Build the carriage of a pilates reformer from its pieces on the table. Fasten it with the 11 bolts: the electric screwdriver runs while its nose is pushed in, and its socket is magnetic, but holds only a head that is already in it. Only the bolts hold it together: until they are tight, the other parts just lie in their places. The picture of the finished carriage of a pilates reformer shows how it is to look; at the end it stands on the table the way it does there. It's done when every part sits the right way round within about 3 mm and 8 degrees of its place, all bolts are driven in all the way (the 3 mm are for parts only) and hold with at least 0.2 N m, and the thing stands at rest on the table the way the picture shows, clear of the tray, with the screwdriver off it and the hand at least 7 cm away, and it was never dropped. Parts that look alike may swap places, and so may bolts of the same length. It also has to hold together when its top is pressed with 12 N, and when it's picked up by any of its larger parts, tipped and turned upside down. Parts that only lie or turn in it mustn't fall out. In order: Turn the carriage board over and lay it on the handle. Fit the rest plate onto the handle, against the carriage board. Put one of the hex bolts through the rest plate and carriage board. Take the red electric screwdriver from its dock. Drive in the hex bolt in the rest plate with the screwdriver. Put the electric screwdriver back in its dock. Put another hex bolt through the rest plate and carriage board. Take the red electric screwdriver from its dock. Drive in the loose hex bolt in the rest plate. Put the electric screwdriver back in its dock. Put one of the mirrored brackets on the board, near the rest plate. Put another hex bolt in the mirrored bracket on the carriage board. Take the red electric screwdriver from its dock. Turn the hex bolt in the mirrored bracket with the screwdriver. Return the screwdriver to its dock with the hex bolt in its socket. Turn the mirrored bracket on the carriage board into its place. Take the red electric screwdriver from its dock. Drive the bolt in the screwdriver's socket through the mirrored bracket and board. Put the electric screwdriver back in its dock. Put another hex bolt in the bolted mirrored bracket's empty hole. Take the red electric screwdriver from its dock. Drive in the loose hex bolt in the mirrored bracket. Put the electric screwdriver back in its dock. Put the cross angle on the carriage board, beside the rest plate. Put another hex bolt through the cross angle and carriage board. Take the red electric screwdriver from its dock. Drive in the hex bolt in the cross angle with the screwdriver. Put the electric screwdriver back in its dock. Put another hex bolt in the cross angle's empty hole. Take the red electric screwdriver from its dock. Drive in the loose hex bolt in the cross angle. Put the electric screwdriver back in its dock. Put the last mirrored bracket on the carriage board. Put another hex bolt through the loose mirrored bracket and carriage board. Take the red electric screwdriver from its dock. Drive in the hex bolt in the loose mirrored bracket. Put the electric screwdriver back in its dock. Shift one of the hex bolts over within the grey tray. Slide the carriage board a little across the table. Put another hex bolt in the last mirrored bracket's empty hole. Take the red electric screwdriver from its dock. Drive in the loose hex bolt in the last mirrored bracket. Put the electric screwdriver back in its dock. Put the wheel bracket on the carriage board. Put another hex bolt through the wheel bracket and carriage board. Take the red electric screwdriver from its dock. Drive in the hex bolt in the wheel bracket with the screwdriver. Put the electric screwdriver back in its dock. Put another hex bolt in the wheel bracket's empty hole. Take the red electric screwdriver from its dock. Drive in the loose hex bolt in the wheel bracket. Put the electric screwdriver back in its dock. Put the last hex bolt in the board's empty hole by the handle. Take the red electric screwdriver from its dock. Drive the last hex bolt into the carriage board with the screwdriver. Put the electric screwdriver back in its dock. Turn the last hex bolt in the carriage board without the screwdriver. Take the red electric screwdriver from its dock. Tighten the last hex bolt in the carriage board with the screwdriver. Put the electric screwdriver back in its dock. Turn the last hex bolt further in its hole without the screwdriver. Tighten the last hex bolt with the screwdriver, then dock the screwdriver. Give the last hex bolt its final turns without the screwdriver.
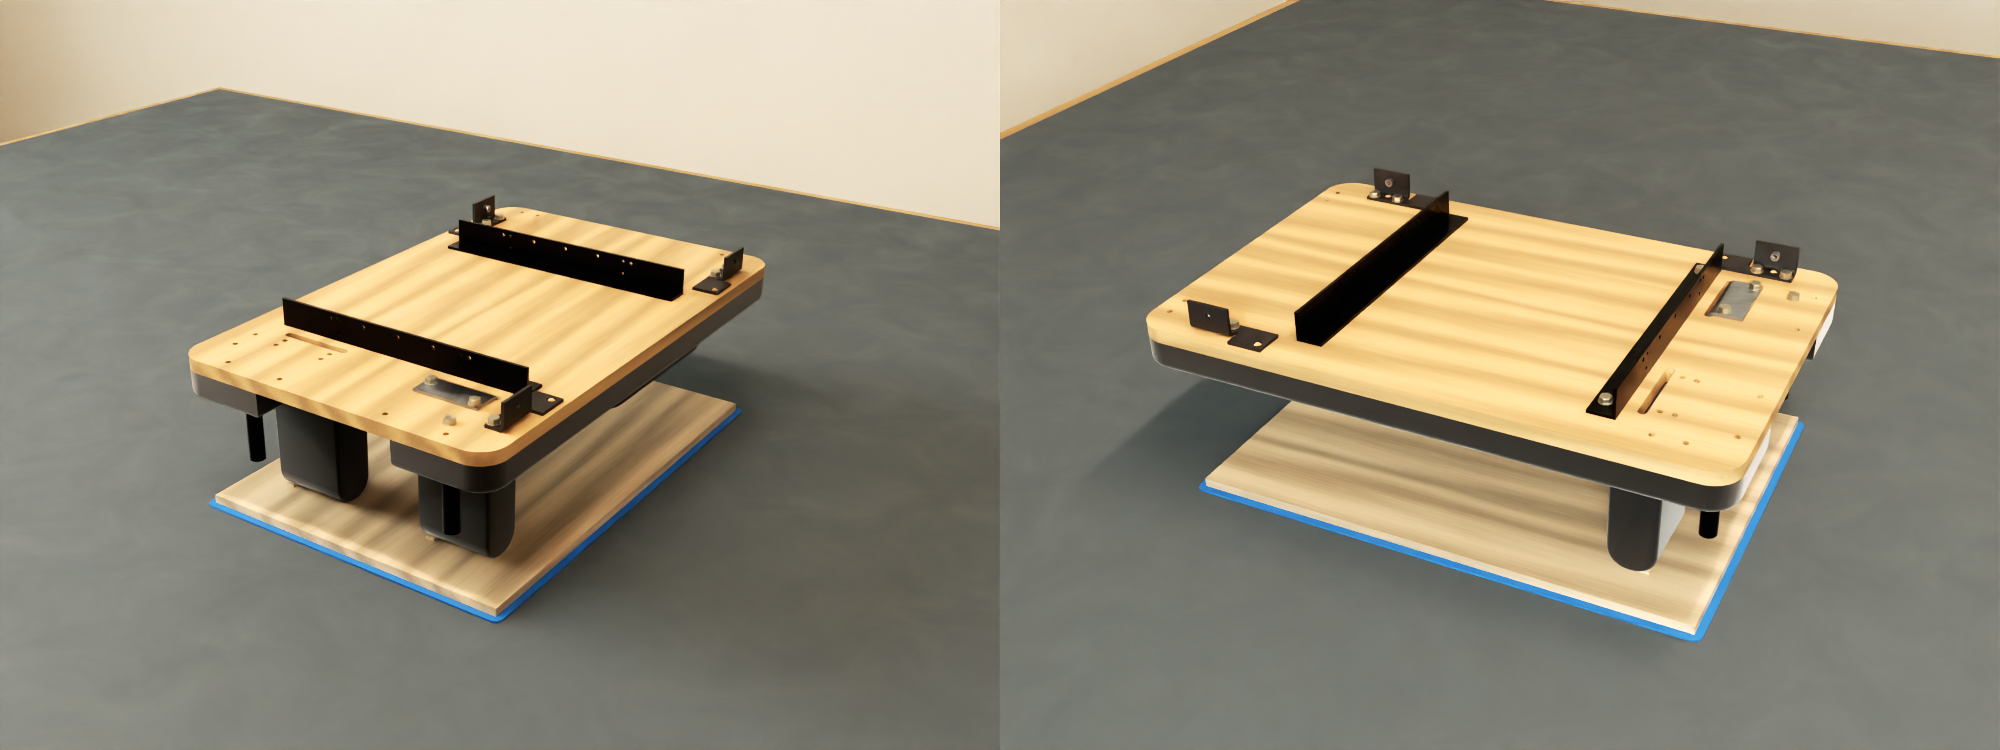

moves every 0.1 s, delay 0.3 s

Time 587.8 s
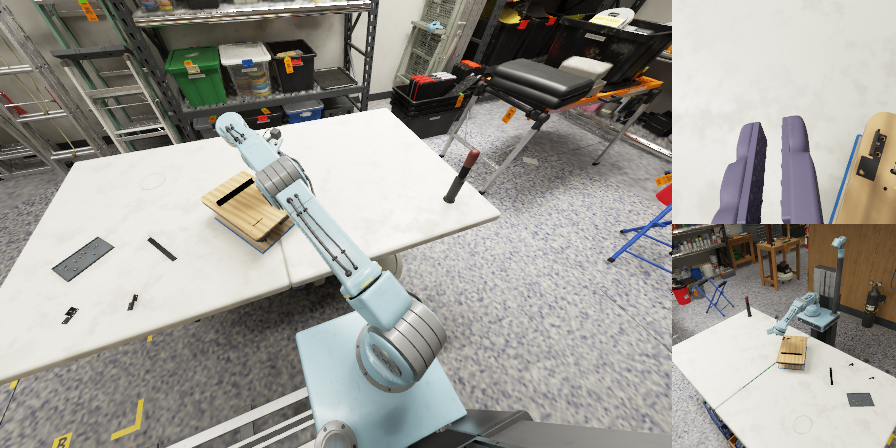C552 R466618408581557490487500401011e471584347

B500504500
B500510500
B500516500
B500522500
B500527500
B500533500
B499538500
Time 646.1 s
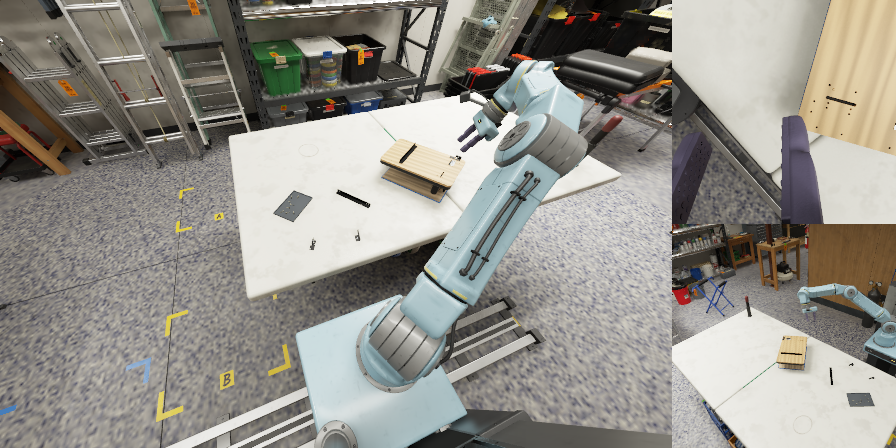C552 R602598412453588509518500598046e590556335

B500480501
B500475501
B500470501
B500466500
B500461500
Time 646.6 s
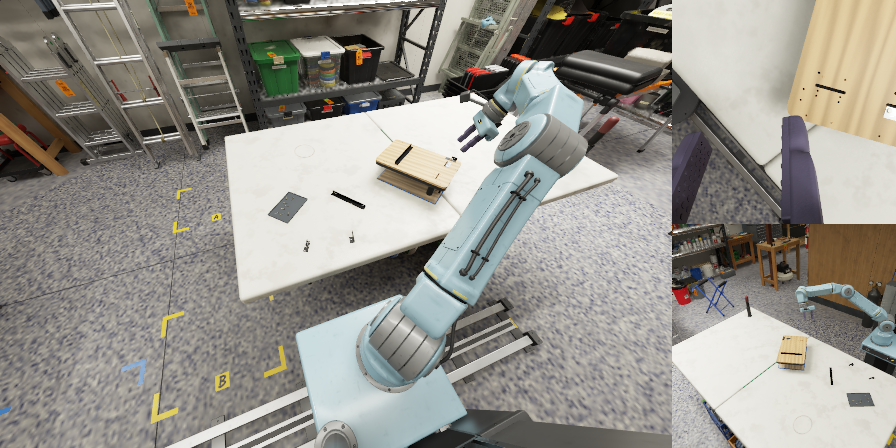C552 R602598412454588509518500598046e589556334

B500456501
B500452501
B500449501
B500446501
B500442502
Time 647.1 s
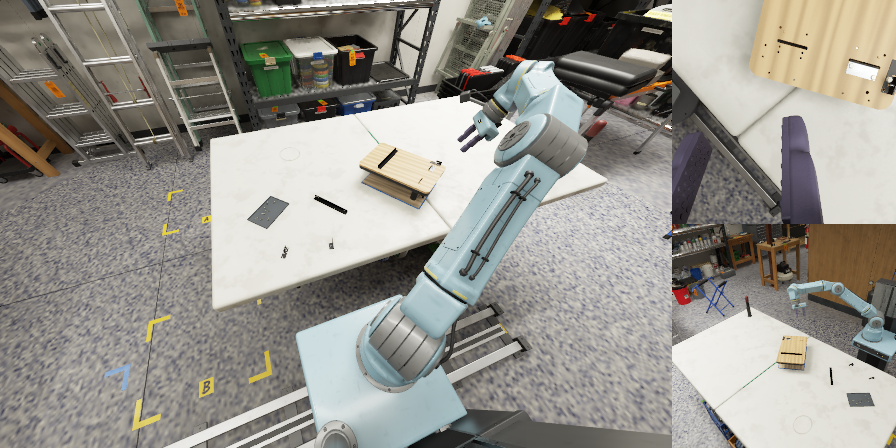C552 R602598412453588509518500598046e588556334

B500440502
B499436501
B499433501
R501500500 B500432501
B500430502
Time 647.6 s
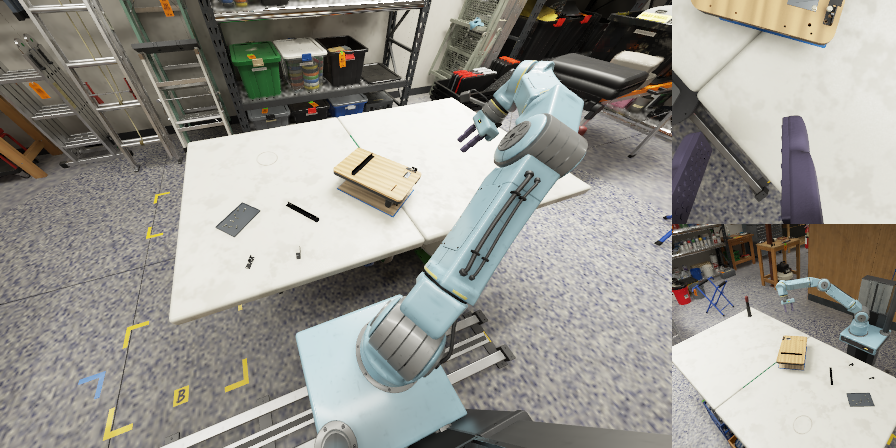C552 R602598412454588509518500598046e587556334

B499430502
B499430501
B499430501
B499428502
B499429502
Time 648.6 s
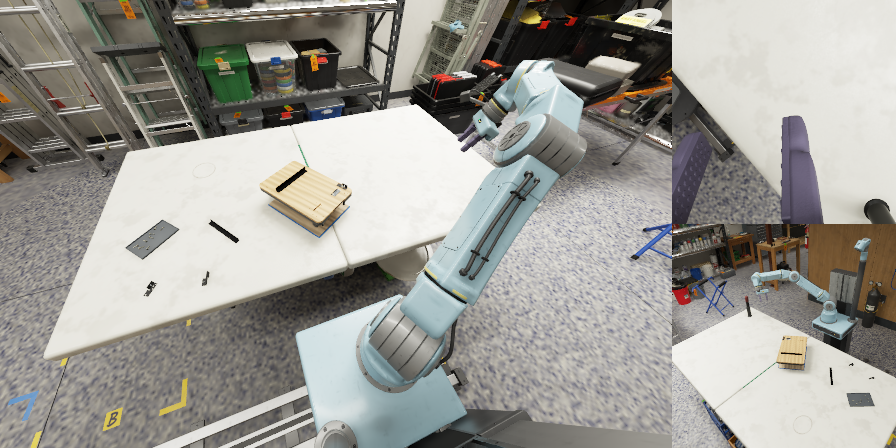C552 R602598413453588509518500598046e587556334

B499442502
B498445502
B499448501
B499452500
B498457501
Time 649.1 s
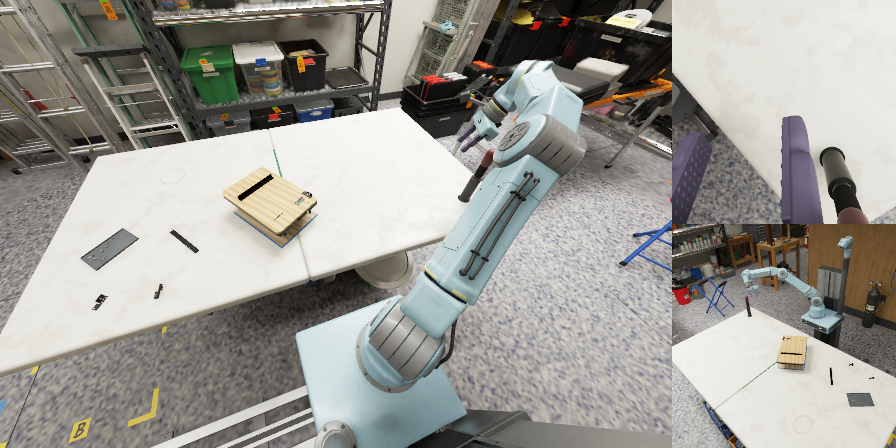C552 R602598413453588509518500598046e588556334

B499461501
B500466501
B500470501
B499475500
B499482500
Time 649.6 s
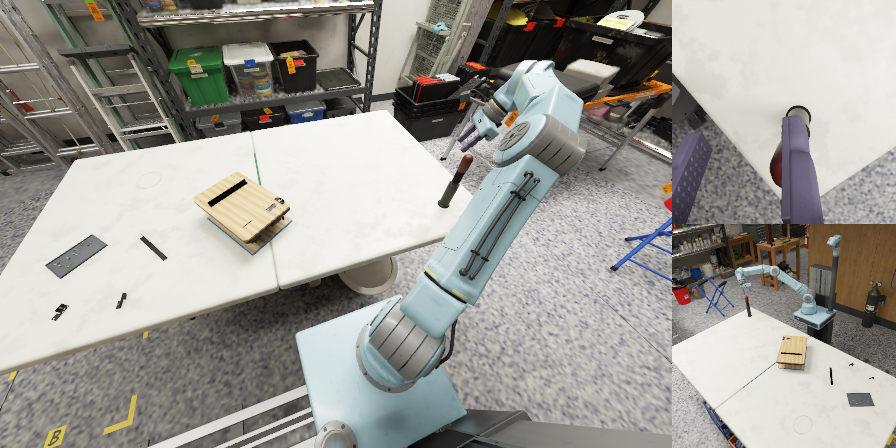C552 R602598412453588509518500598046e589556334

hold
hold
hold
hold
hold
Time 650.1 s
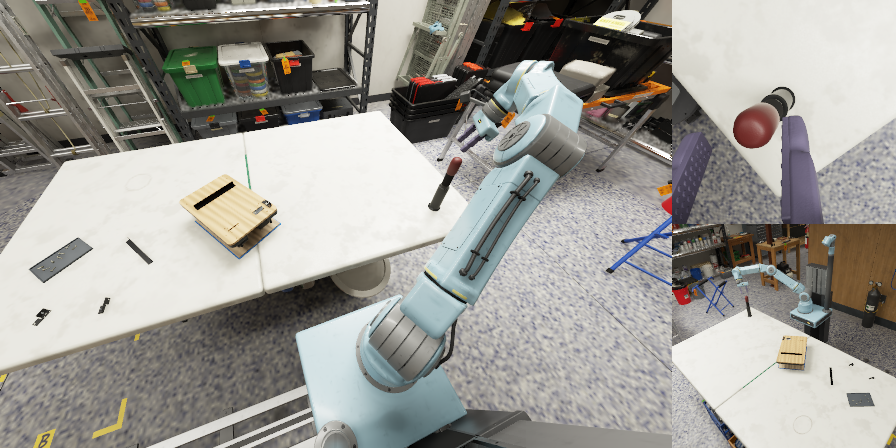C552 R602598413453588509518500598046e590556335

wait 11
R501501498500501500500
R503502493500502500500
R504505490500502500500
R504510493500502500500
R502512497
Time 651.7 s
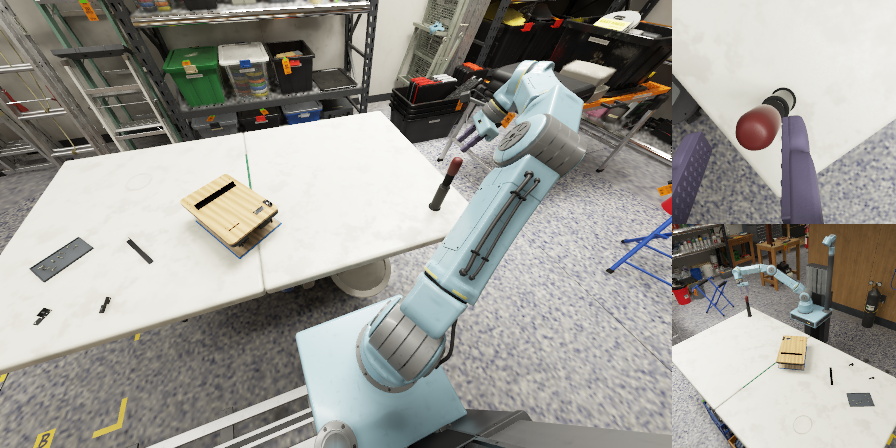C552 R602599412454588509518500598046e590556334

R501510498
R501506499
R501504500
hold
hold
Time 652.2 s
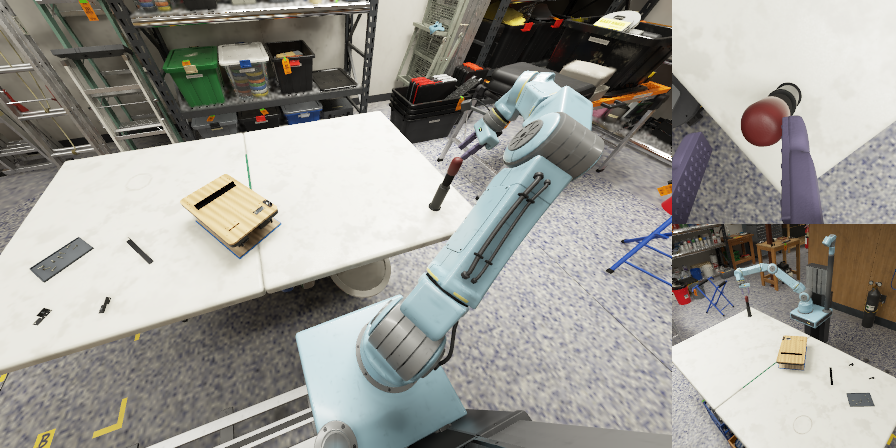C552 R604603409454588510521500598046e592553331

hold
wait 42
R500502500
R499507501
R498512501501500499500
R498514501
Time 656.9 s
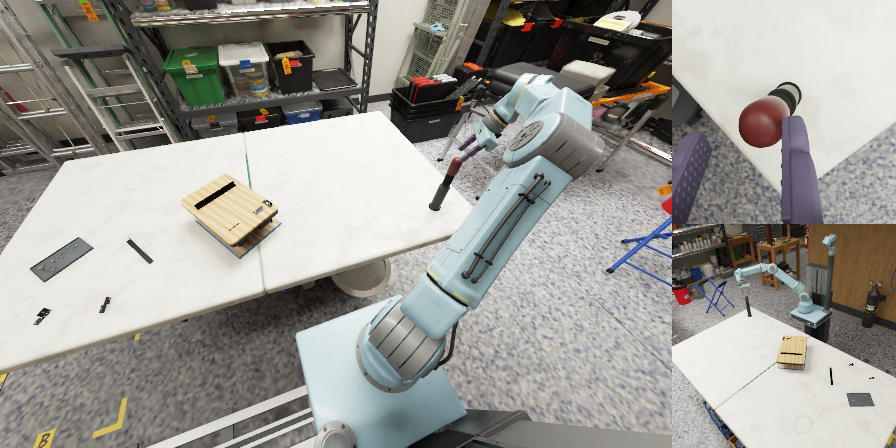C552 R604604409454588510521500598046e592554331

R499513501
R500512501
R501511501
R501510500
R500510500
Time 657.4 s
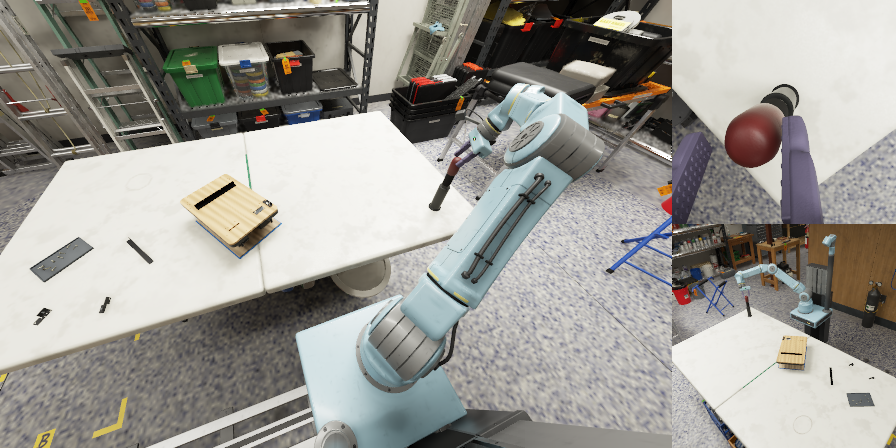C552 R603611410454588511521499598046e592554331

R500510500
R500510500
R500510500
R499507499
R499505498
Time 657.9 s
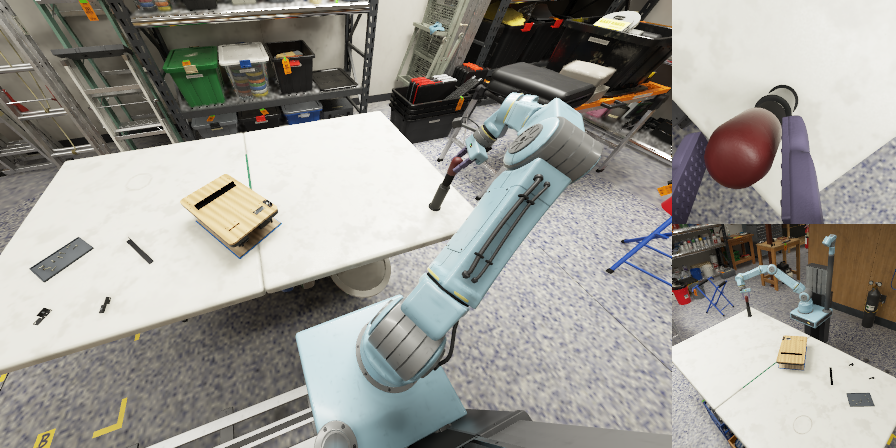C552 R603616410454588511521499598046e593556331

R499502497
R499501497
R500500498
hold
R500500500500500500480
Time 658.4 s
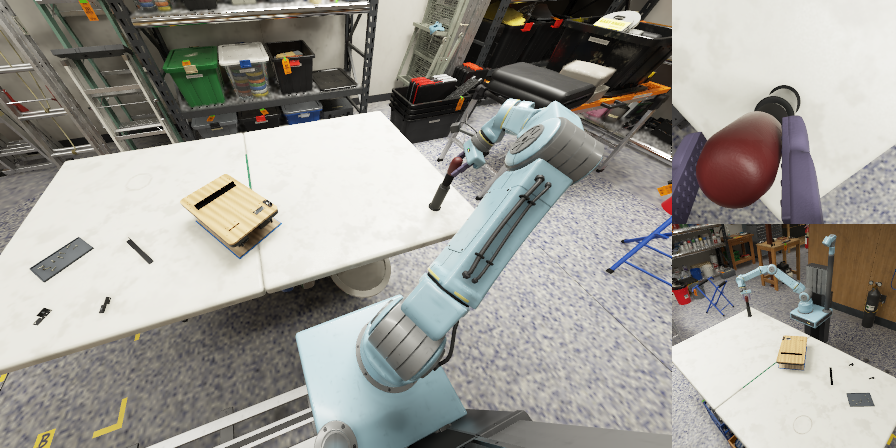C552 R603619409454588511521499598046e594556331

R500500500
hold
hold
hold
hold
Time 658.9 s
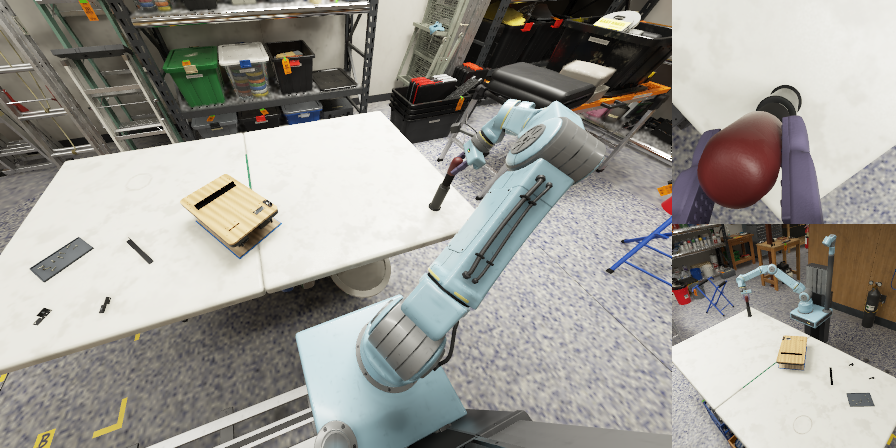C552 R603619409454588511521499598035e594555331

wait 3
R500498500
R500495500
R500492501
R500491501
R500494500
hold
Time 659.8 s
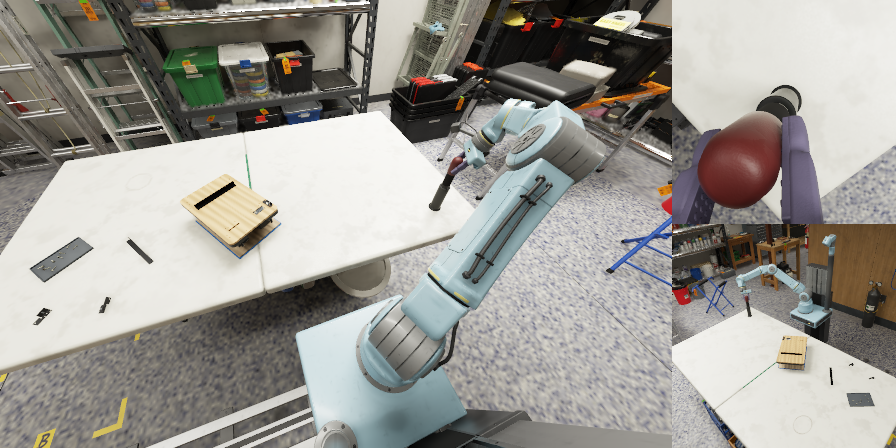C552 R603619409454588511521499598034e594555330

hold
hold
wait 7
R500496500
R500490500
R500482500e500497497
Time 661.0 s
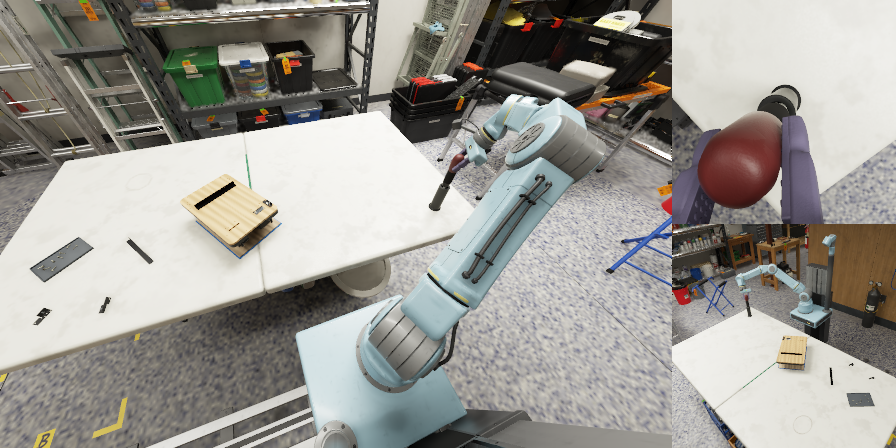C552 R603617409455588511521498598034e593555331

R501473499
R502465497
R501459498
R500458499
R500461500
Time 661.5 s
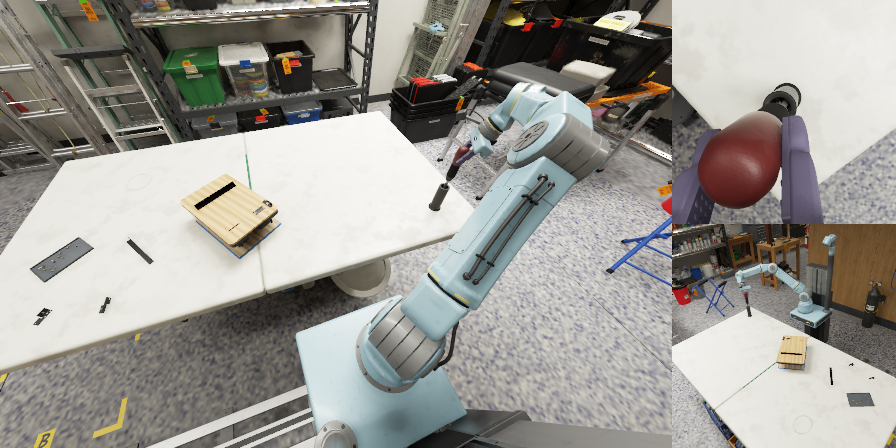C552 R603607408455588511521499598034e593553330

R499467500
R499476500
R494483500
R484485498
R471487496
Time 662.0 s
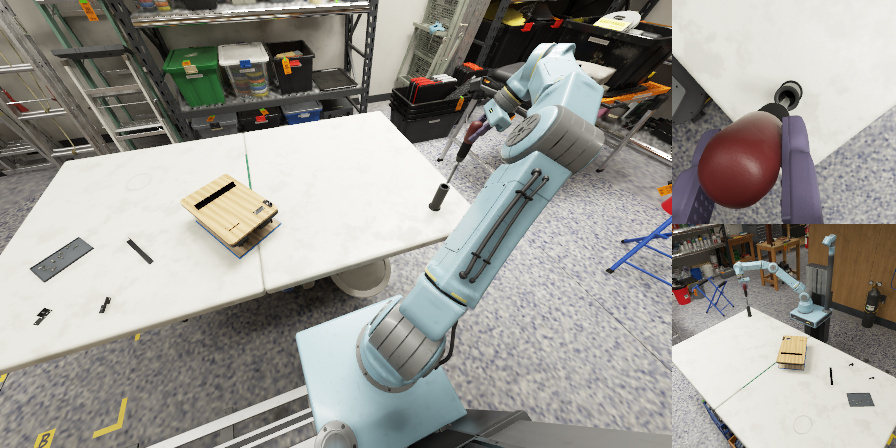C552 R603587408455588511521499598034e589551330

R460494494
R452499493e480474480
R447499493
R447498492
R445500492
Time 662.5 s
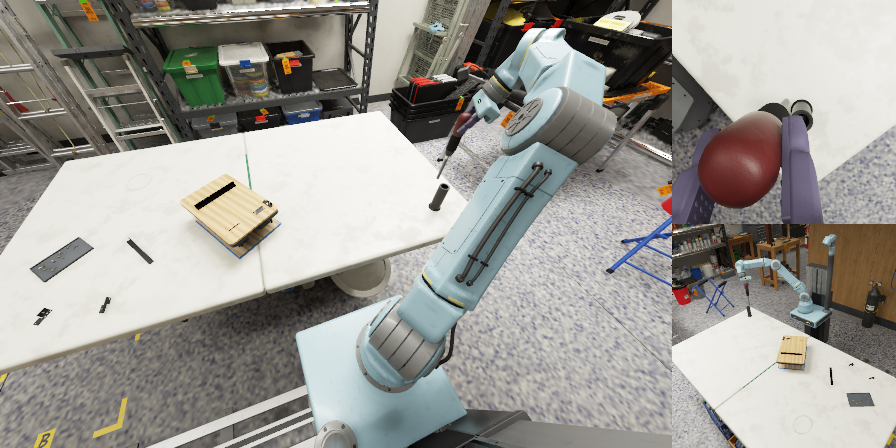C552 R589582406455588511521498598034e582543326

R447501491
R450503492499501500500
R449503493e480488490
R448502493
R446500493
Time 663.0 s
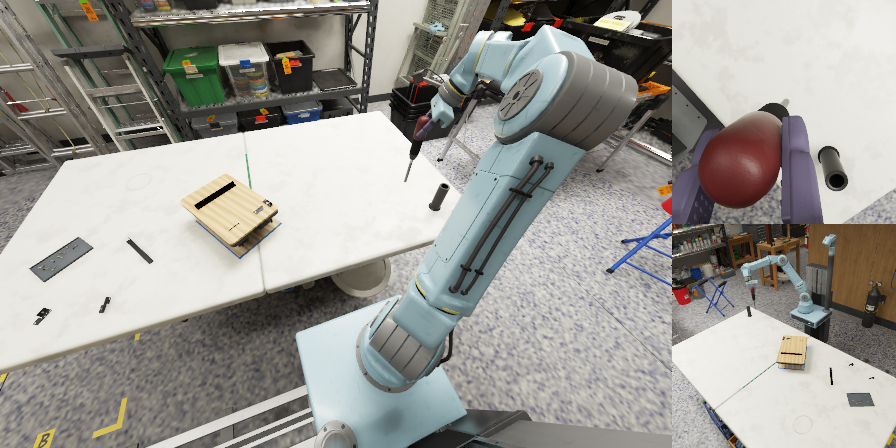C552 R559583402455588511522498598034e568530318

R446499494
R447499494
R447501493500500501500
R447502492
R448502491
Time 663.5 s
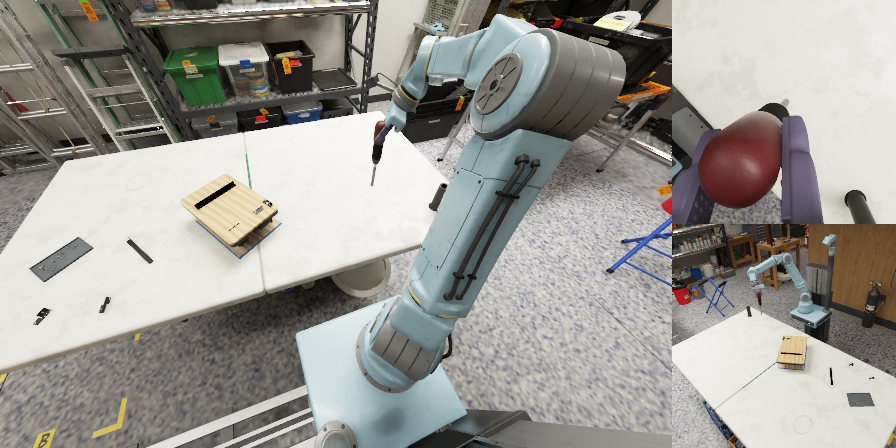C552 R530584399455588511522499597034e556524314

R449501491e486498500
R449502491
R447502493
R445501494
R445500493499501500500
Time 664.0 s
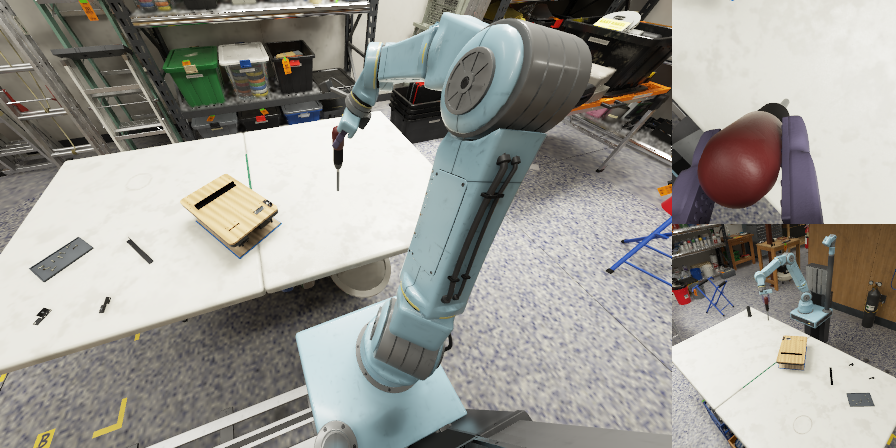C552 R501585395454588512522499597034e546522313

R446501492
R446501491
R448500493e481506512
R450498495
R454499495500500501500
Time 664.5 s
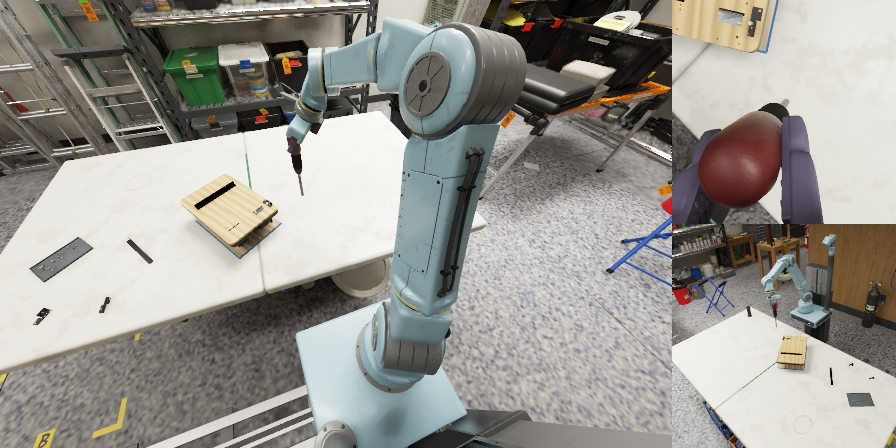C552 R471587391454588511523500597034e535523317

R461501495
R473504497
R483506499
R492506500
R498506500
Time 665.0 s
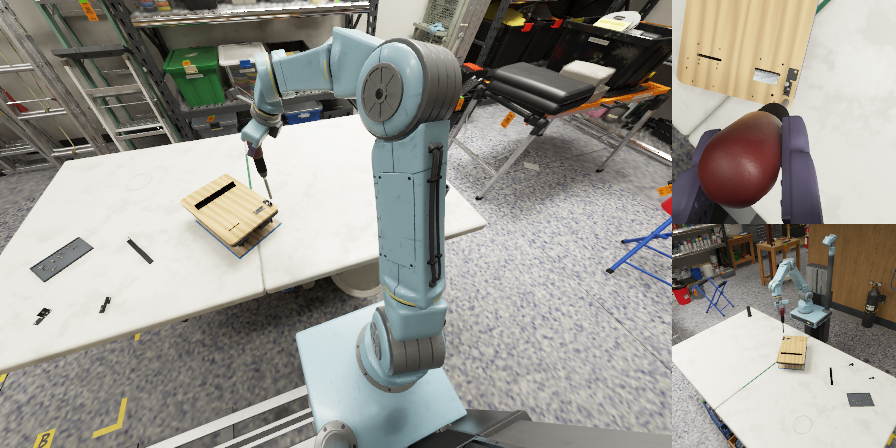C552 R446587389454588511523500597034e523527323

R500505500
hold
R500500499
hold
hold
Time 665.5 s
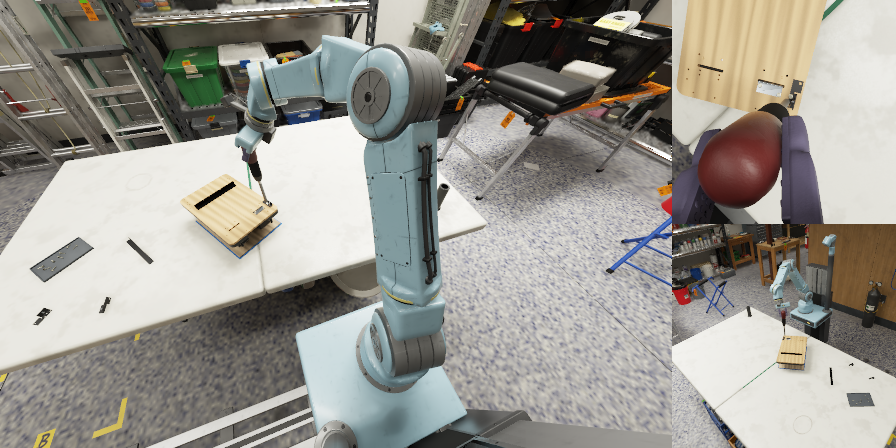C552 R442591389454588511523500597034e521529325

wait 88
R500500501
R499502504
R499504506
R500505504
R501504502
R501503501
